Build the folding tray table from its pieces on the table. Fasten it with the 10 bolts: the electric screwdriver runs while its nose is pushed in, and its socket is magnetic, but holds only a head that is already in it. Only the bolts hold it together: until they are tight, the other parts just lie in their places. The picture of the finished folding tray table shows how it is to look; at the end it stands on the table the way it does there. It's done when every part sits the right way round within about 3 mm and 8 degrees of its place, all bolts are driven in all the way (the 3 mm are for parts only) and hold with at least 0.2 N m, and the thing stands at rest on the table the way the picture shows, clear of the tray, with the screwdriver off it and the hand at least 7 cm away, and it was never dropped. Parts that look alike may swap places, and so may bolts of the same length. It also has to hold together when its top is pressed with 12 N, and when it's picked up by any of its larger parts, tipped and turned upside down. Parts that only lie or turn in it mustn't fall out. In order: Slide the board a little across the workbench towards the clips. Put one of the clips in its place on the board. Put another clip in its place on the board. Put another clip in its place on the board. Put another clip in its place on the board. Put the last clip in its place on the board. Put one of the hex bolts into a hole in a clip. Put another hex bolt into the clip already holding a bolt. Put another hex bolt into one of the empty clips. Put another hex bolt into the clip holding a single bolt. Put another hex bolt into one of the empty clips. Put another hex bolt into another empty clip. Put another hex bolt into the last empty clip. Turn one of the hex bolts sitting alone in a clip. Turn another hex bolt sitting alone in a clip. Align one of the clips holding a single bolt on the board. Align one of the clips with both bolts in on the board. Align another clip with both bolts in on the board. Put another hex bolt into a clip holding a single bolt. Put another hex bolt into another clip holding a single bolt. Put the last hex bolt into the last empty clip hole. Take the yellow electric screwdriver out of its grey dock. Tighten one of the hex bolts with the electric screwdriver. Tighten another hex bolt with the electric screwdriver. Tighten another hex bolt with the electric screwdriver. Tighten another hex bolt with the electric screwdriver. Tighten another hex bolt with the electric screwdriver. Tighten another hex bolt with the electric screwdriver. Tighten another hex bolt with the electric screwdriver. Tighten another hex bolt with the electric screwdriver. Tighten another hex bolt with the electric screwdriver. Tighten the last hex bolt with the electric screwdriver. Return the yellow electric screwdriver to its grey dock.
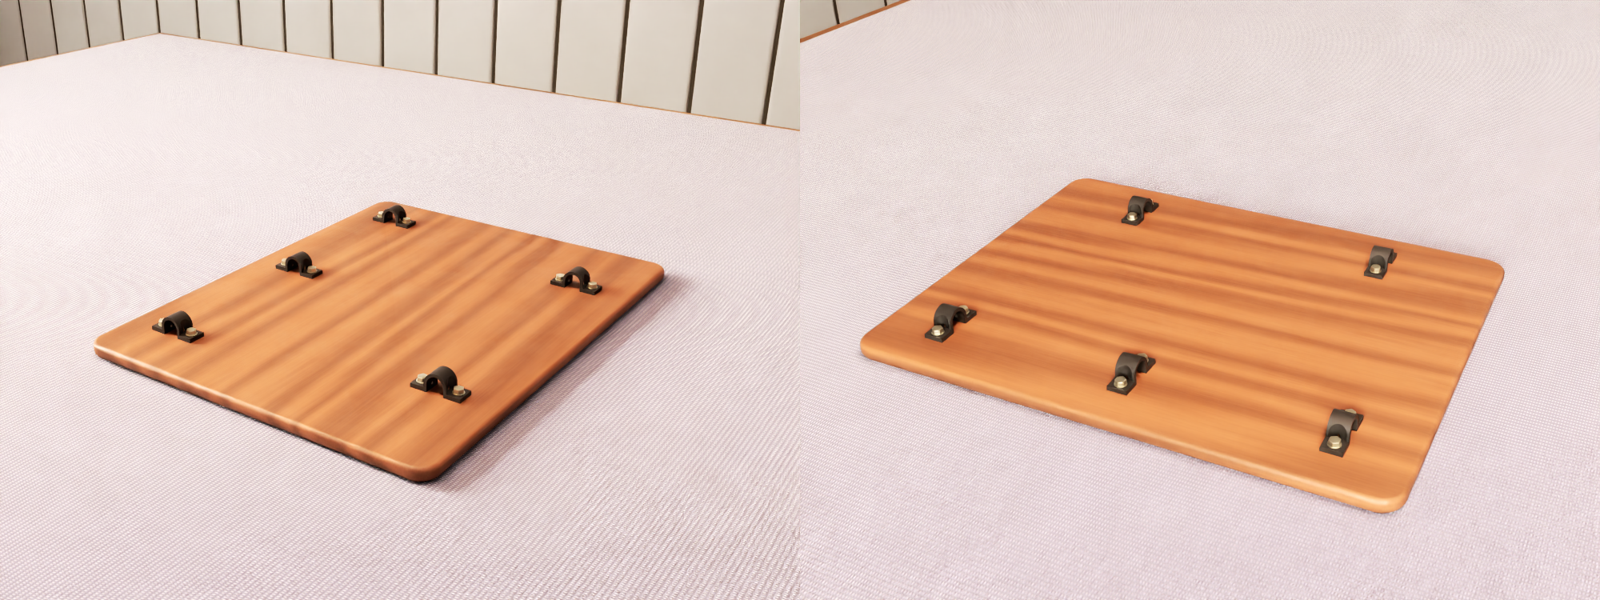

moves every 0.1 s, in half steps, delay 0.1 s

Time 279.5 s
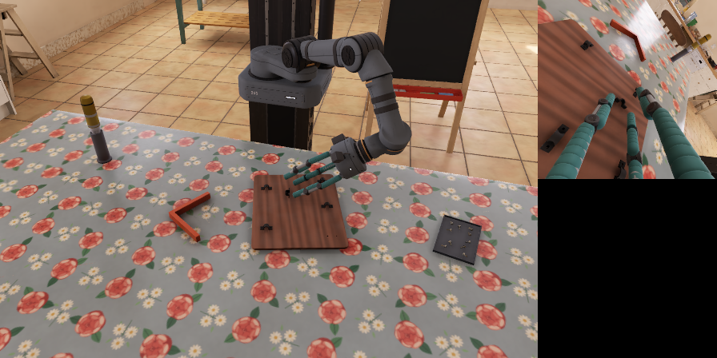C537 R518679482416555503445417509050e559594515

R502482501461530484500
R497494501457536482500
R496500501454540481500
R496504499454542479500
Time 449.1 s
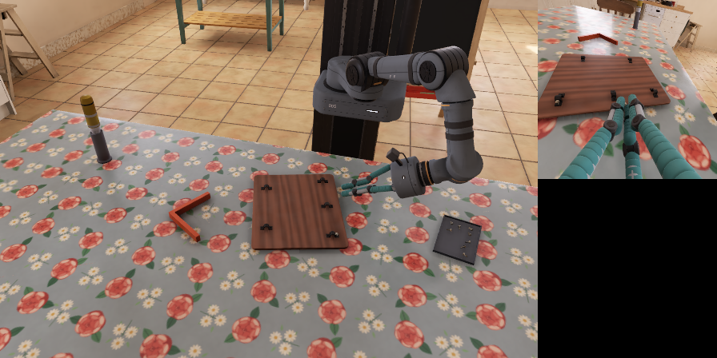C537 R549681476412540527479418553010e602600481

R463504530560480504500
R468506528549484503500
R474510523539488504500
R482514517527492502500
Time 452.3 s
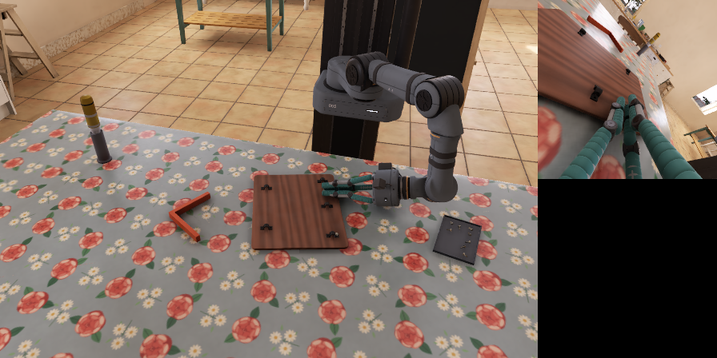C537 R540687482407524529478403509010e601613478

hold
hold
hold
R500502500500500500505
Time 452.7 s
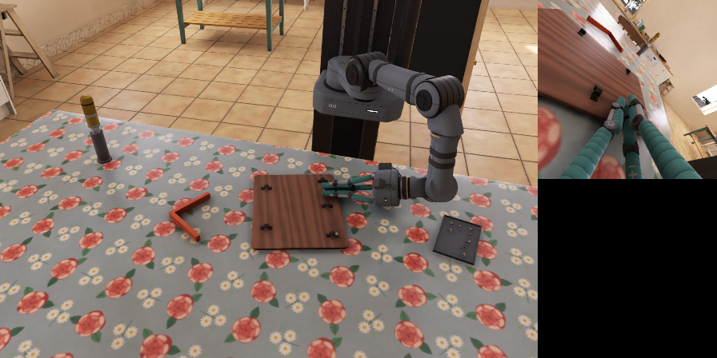C537 R540687482407524529478403509010e601613478

hold
hold
hold
hold
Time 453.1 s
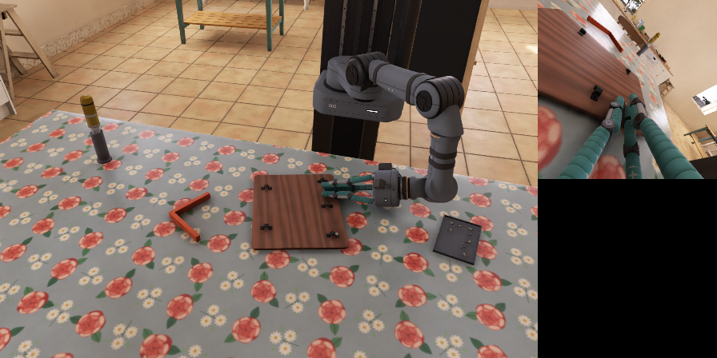C537 R540687482407524529478403509014e602613478

hold
hold
hold
hold
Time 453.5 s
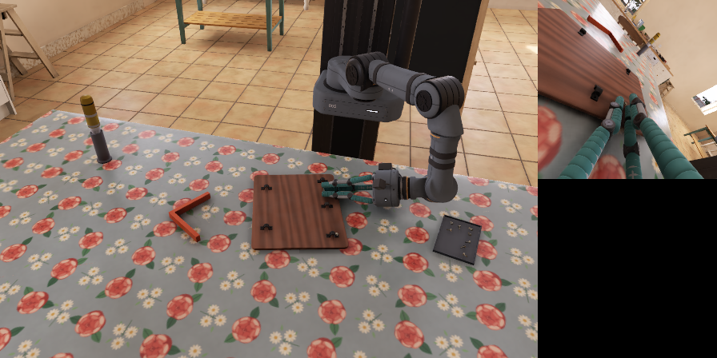C537 R540687482407524529478403509014e602613478

hold
hold
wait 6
R500498500
R503488499
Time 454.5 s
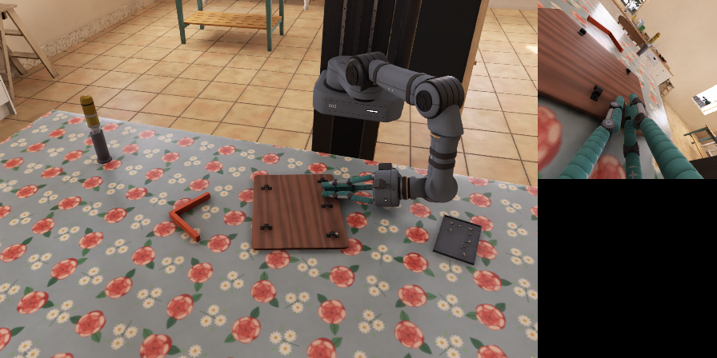C537 R540687482407524529478403509014e602613478

R508476496496500499500
R512466495486504498500
R511462497473508498503
R507472498460512500500
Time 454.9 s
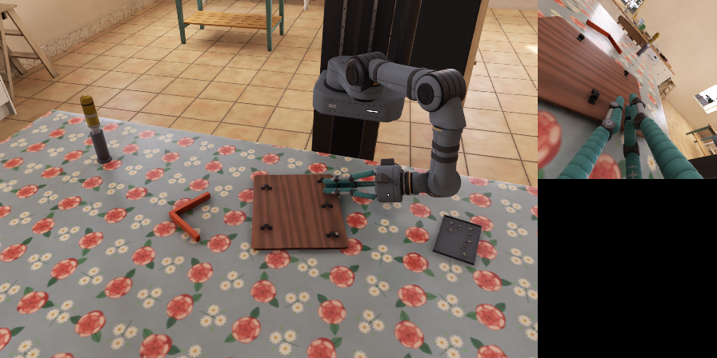C537 R542680482408528528477405520015e601604480

R502486501450516499500
R497496501444520497500
R497498501440524498500
R497500501438528497500
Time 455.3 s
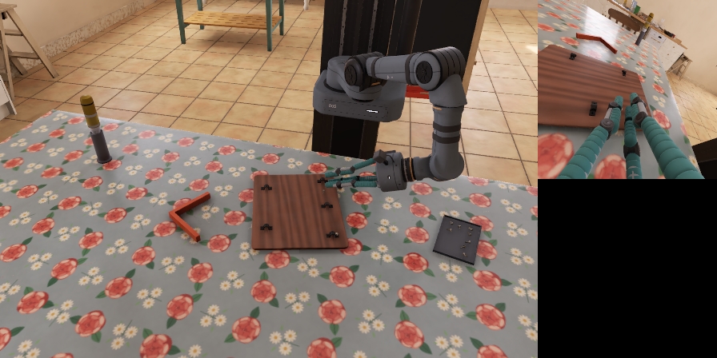C537 R542679482412540527479418554018e597593483

R497502501440530496500
R496502501441534494500
R496502501441536494500
R496502501443538495500
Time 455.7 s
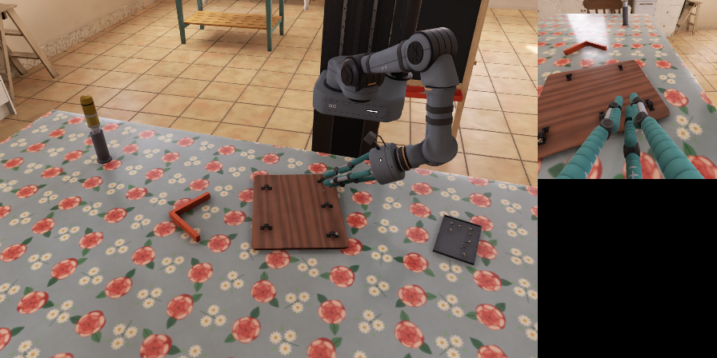C537 R542679482420555525494452587018e590583487

R497500501445540493500
R497500501447542494500
R496502501450544493500
R496502501452546493500
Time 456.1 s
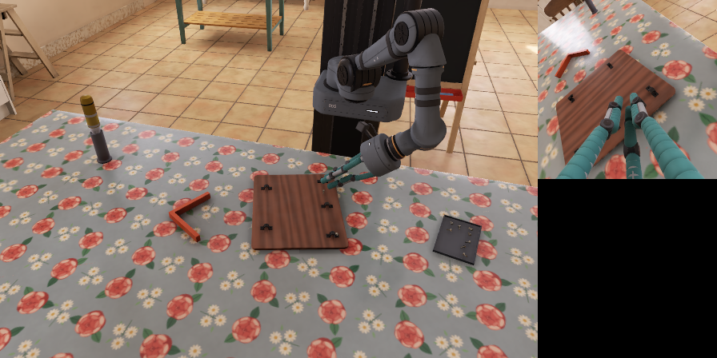C537 R541679482430568522521490597018e582575492

R496502501452548491500
R498502499455550490500
R498502499457552491500e468472530
R496502501459552491500
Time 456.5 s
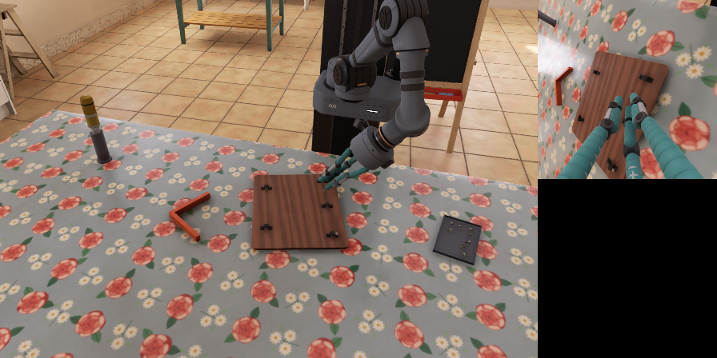C537 R540680482445581518558522578018e574569498

R497502501461554490500
R494502500462556488500
R494502500464556487500
R496502501469558486500
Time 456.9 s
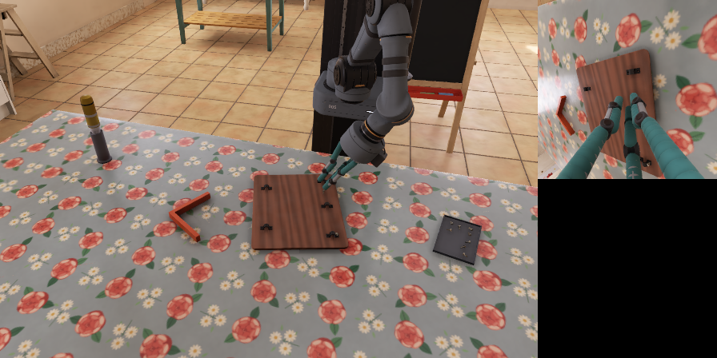C537 R539680483457589514583533545018e566564504

R496502501471560487500
R493502502473560485500
R494502505476560484500
R495502503478562485500
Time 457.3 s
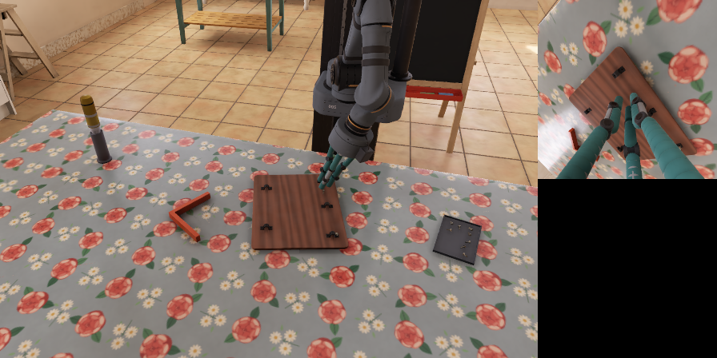C537 R538681483472596510596528497018e558561509

R497504501480562483500
R496504501483562482500
R496502501485562481500
R496502501489560482500
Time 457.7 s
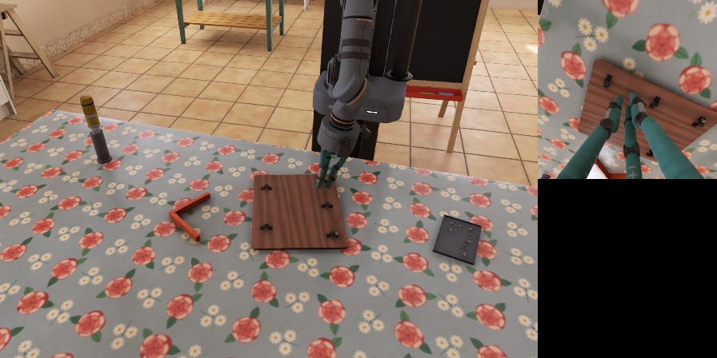C537 R537681484491599505583510445018e551559513

R496504501491556482500
R496504499495546484500
R496502501496536486500
R497500501497528491500
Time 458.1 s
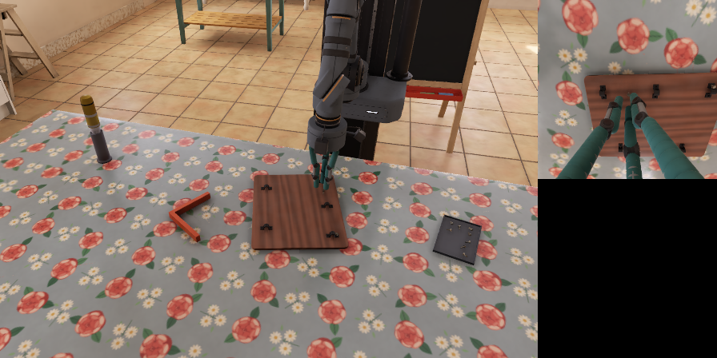C537 R536682483502600502561500421018e544560515

R499500502498520493500
R502500501499510496500
hold
hold
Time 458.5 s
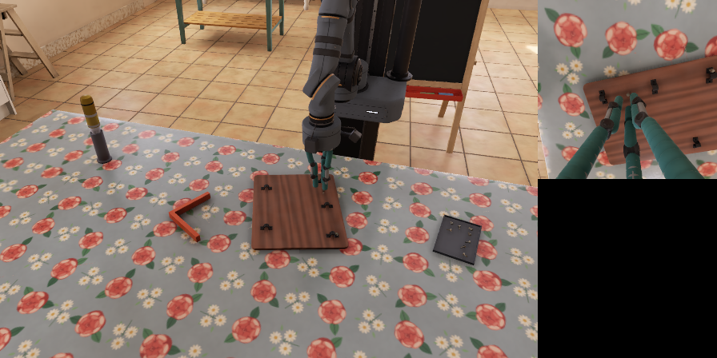C537 R536682484507600500551496414018e543559515

hold
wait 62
R500502500
R499510497
R499524497
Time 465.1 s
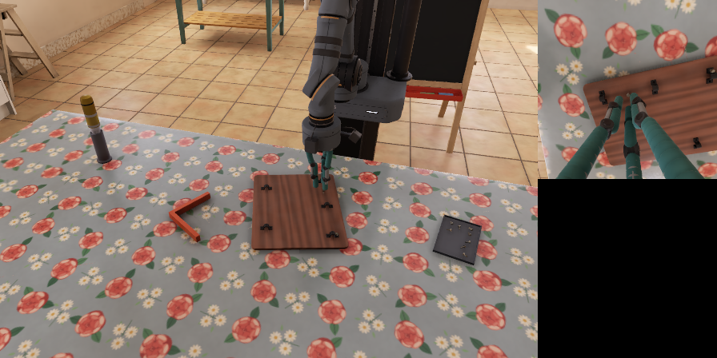C537 R536683484507600500551496414018e543560514

R499528496497500501500
R501520498
hold
hold
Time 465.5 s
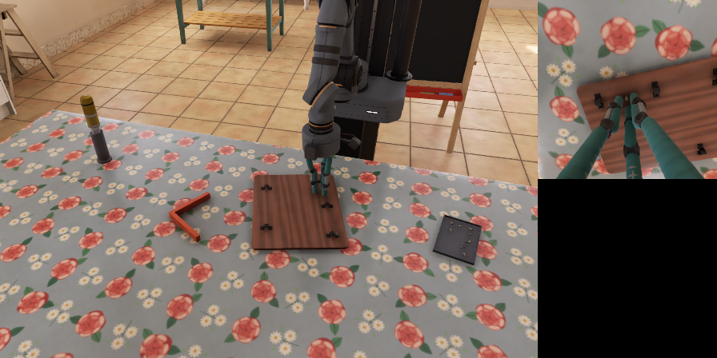C537 R536687483506600499551496414018e541562511

hold
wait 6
R500500500500500500490
hold
hold
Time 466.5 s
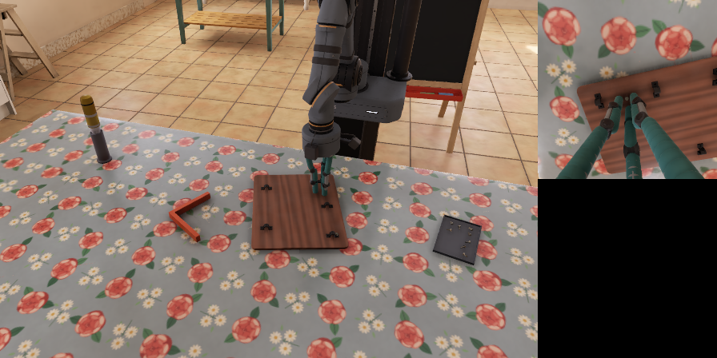C537 R536687483506600499551496414013e542562511

hold
hold
hold
hold
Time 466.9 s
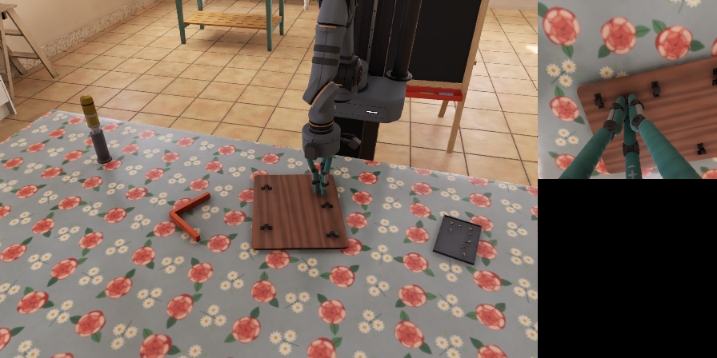C537 R536687483506600499551496414010e542562511

hold
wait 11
R500490500
R498480499
R498474479
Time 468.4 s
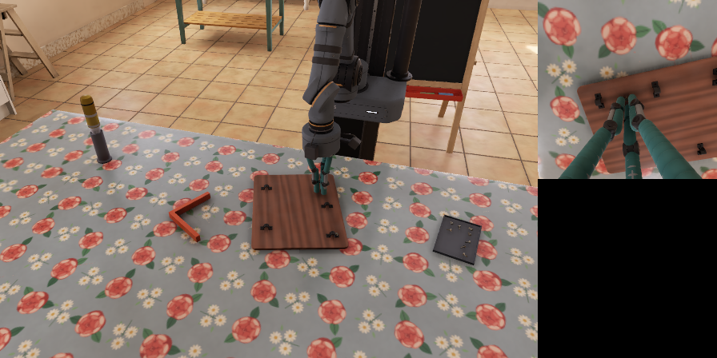C537 R536685483506600499551496414010e542561513

R498476453
R499484430
R501496418
R501500410
